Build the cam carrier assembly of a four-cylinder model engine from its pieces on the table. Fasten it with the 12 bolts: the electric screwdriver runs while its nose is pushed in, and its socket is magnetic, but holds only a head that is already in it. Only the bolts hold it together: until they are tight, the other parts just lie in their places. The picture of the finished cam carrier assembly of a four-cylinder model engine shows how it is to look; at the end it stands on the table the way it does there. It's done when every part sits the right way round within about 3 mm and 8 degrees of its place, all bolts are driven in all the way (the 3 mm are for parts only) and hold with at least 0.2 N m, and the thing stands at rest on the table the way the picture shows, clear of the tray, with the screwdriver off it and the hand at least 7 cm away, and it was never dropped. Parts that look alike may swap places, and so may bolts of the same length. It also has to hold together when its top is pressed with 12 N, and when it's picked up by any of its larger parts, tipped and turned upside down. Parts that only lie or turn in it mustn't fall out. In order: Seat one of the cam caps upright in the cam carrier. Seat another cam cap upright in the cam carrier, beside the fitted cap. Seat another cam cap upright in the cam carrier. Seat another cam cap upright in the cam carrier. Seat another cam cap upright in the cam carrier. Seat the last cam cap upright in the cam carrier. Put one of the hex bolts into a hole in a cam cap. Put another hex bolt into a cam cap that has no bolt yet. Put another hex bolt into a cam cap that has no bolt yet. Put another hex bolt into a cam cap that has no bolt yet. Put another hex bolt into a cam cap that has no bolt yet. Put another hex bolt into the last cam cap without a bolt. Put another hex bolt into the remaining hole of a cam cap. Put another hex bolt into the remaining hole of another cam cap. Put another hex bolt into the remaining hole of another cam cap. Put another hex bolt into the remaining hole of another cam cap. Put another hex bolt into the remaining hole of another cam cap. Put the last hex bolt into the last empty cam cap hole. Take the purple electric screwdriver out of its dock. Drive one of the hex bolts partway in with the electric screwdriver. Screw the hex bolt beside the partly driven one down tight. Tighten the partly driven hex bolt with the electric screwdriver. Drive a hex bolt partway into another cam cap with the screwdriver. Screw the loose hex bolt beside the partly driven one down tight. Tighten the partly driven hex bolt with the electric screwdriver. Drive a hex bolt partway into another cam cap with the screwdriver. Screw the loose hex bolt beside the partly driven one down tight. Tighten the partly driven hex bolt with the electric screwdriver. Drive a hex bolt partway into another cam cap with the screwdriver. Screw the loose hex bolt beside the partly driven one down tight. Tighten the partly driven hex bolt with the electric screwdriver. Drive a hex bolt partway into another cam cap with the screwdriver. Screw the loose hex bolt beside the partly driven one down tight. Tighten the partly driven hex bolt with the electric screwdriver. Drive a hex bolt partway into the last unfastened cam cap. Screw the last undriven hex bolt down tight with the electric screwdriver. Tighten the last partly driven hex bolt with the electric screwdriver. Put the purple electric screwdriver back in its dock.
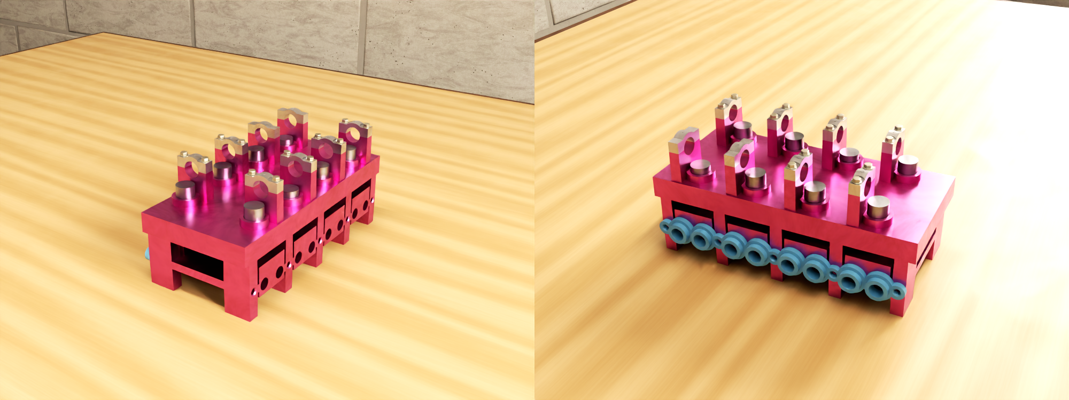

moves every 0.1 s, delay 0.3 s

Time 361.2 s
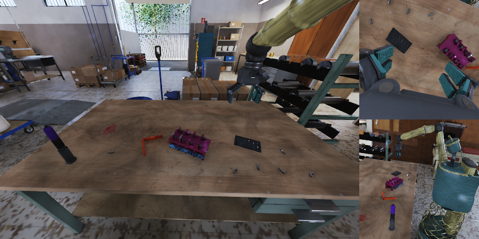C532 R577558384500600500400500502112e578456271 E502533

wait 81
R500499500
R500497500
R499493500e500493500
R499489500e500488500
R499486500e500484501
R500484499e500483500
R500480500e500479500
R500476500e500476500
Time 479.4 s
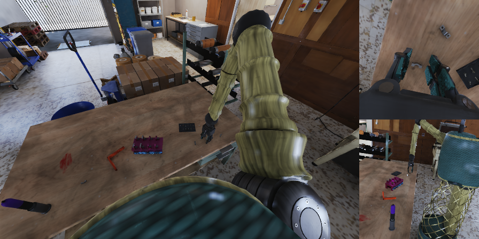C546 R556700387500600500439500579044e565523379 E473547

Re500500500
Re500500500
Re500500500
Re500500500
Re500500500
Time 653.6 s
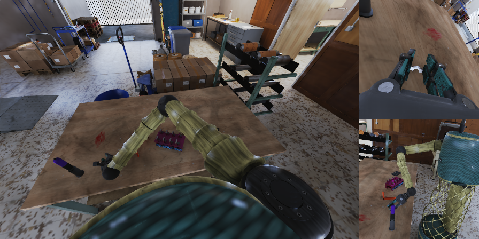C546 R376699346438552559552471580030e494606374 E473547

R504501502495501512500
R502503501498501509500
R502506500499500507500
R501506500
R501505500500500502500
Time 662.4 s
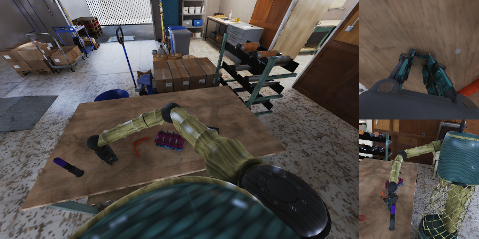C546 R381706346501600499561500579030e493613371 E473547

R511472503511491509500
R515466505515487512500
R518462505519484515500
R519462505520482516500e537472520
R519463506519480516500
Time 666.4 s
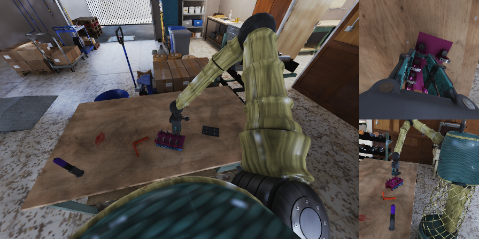C546 R498678390500600500476500403030e571524380 E473547

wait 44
R499500500
R499503500
R499505500
R499506500
R500506500
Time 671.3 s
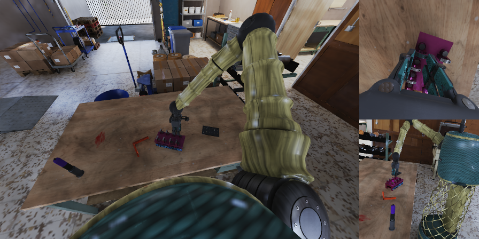C546 R498678390500600499476500403030e570525380 E473547

R500506500501500500500
R499505500
R499504500
hold
R500502500
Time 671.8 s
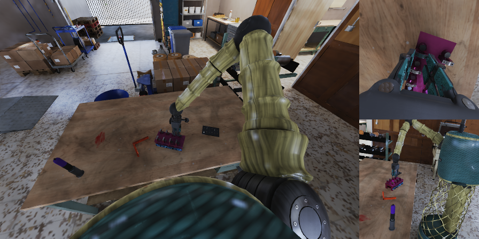C546 R498682390500600500476500403030e567526381 E473547

hold
R499501499
hold
hold
hold
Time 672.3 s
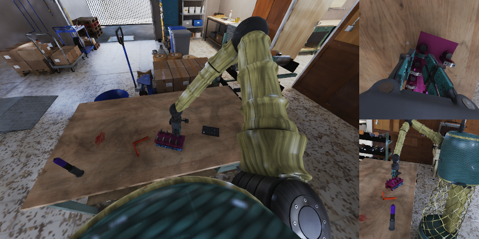C546 R498683390500600500476500403030e567527381 E473547

R500501500
hold
R500501499
R500500499
hold
hold
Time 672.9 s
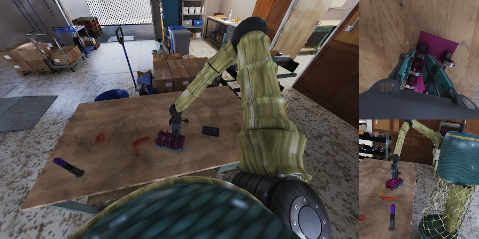C546 R498683390500600500476500403030e566527381 E473547

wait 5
R500500500500500500515
R500500500500500500514
hold
hold
hold
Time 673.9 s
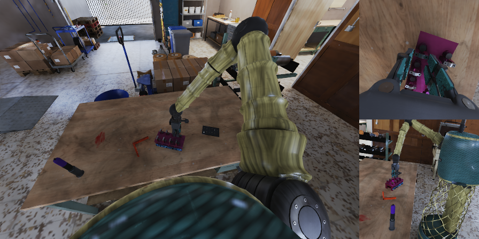C546 R498683390500600500476500403043e567527381 E473547

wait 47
R499497500
R500494500
R504490500499497500500
R509486501499493500467
R519482503500488500500
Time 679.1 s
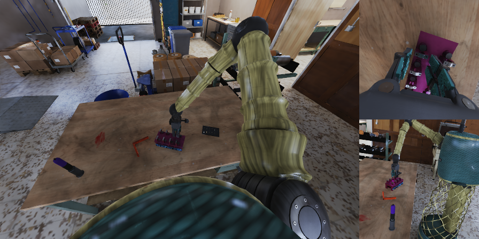C546 R498682390500600500477500403044e567526381 E473547

R528480504500483500500e540491488
R538481505500476500500
R546484507500471500500e556498482
R549490507500469500500
R550498506500469500500e553508480
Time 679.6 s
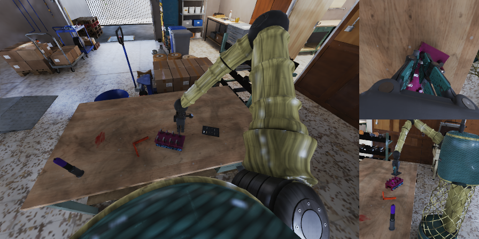C546 R510673392500600500503500400011e584522375 E473547

R550508506500468499500
R549516507500468499500e541518486
R547523508500468499500
R547528507500468499500e531522490
R547531506500469499500
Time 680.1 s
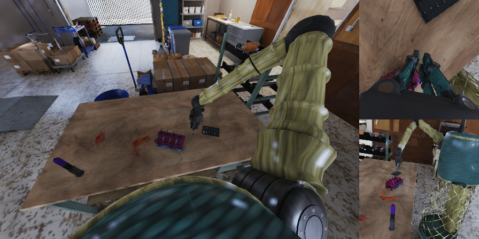C546 R536674395499600499558500418011e612527366 E473547

R547531506501470500500
R542527507501473500500e522519491
R534521507501478500500
R524514506500484499500
R515509504500490499500e507507497
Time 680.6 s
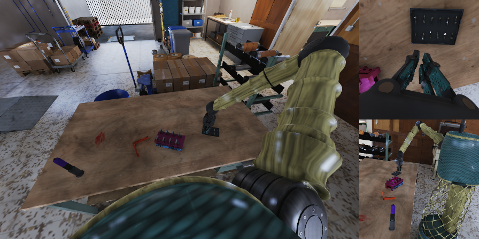C546 R561690399499600499592500462011e627539360 E473547

R507504502501495499500
hold
R499499499500500500500
R499499499
hold
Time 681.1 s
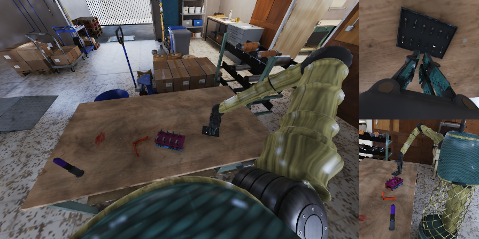C546 R569695401500600500598500478011e630542359 E473547

hold
hold
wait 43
R499499501498500500500
R498499502494500501500
R497500504488501503500
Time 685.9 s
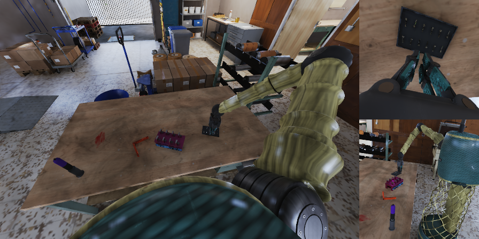C546 R569695401500600499598500478011e630542358 E473547

R495501506482502504500
R494501508477502505500
R493501510474502506500e482526520
R493502511474502507500
R492504511475502507500
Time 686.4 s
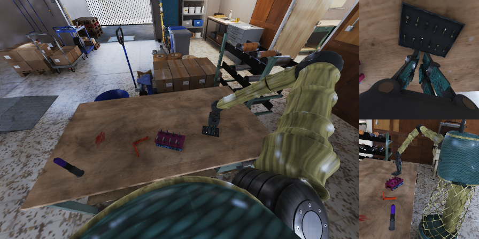C546 R567695404495596474597499476011e628550362 E473547

R493506510476502507500
R493506509479502507500
R495507508482501505500
R497507505487501504500
R498506502493501502500
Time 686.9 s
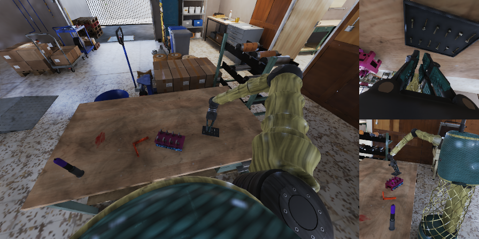C547 R563698410481571433596500473011e613567374 E473547

R499503500
hold
R500500499500500500500
hold
hold
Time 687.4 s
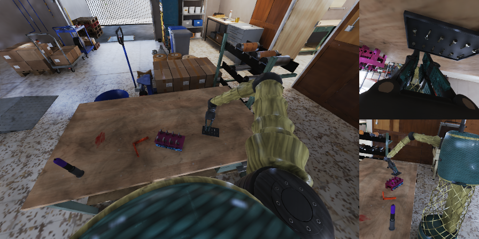C546 R562700411479564426596500472011e606574378 E473547

hold
hold
hold
hold
hold
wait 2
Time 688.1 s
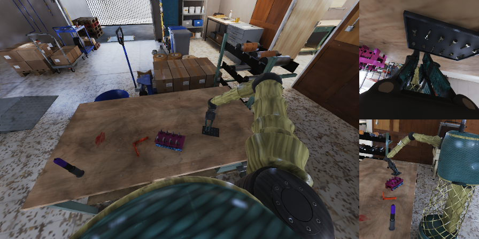C546 R563700411479564426596500472011e606575378 E473547

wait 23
R500500499
R500502499
R500504499
R499505499
R499505499
R499504499
R499503499
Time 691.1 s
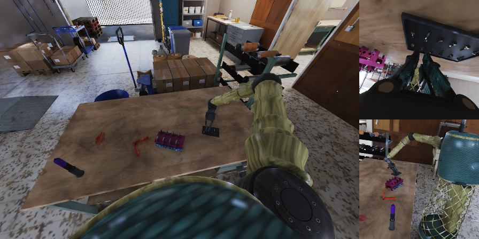C546 R563702411479564426596500472011e606576378 E473547

hold
R499501499
hold
hold
R500500500
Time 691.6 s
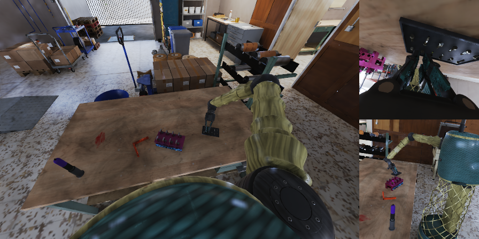C546 R563704411479564426596500472011e605577379 E473547

hold
R500501500
hold
hold
hold
hold
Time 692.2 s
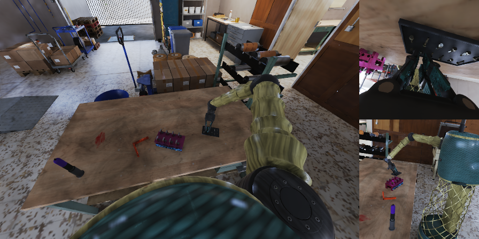C546 R563704411479564426596500472011e605577379 E473547

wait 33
R500499499500500500496
hold
hold
hold
hold
R499500500500499500497
hold
hold
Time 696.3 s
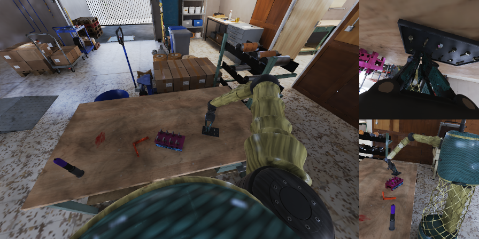C546 R563704411479564426596500472007e605577379 E473547

hold
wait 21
R500499499
R500496499
R498492499501501499500
R495487498503504499500
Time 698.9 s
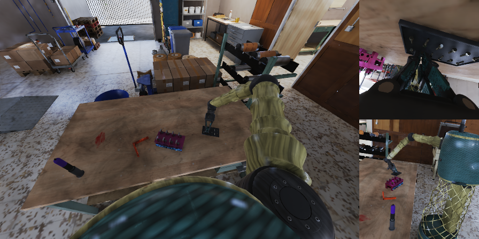C546 R563704411479564426596500473006e604577379 E473547

R492482496505509498500
R489476494509516496500
R483472492512521494500e546468471
R480473490513525492500e555480463
R477475489513527491500e558493457
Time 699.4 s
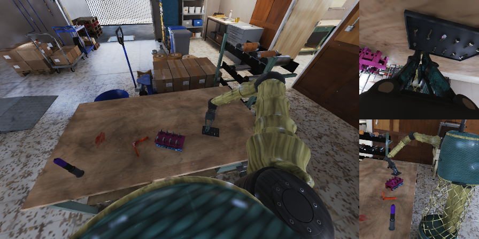C547 R561698410474569432593499464006e614568374 E473547

R476475491513527490500e545493464
R475477492511526489500
R474477494510525488500
R475481493508524487500
R475480493507524487500
